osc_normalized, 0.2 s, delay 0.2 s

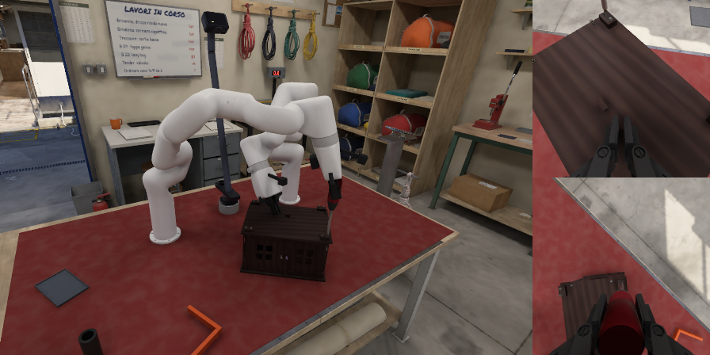R 582 73 366, 23 22 -95, 70 -71 0, 36. L 374 5 206, 58 10 -81, 18 -98 0, 7. Camera 1111 -556 762, -74 52 -42, 55 83 5

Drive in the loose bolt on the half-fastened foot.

[0.002, 0.003, -0.010, 0.000, 0.000, 0.000, 0.40, 0.000, 0.000, 0.000, 0.000, 0.000, 0.000, 0.81]
